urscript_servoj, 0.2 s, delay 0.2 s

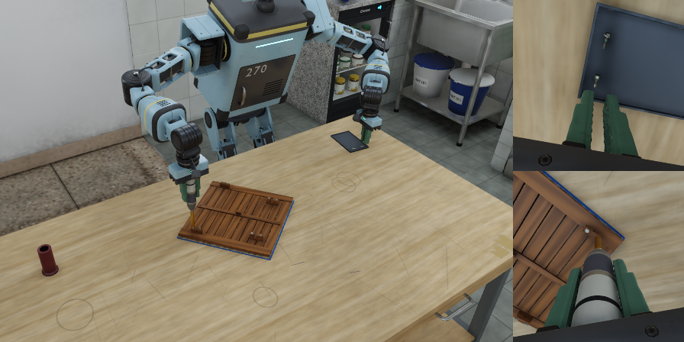R joints 95 72 -81 80 -93 84 7, 482 -544 172, 0 1 -100, 2 -100 -1, 31. L joints 56 66 -65 117 -119 78 -48, 365 336 31, 0 0 -100, -99 12 0, 12. Torso joints 461. Base. Camera 1628 -1096 1143, -67 47 -57, 56 83 3
servoj([1.6666, 1.2570, -1.4210, 1.4027, -1.6312, 1.4704, 0.1292]) # right
rq_move(182) # right
servoj([0.9853, 1.1481, -1.1268, 2.0396, -2.0747, 1.3573, -0.8300]) # left
rq_move(227) # left
set_torso([0.461])
set_base([0.000, 0.000, 0.0000])

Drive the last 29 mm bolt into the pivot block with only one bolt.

servoj([1.6640, 1.2593, -1.4217, 1.4114, -1.6326, 1.4687, 0.1351]) # right
rq_move(252) # right
set_base([0.000, 0.000, 0.0001])
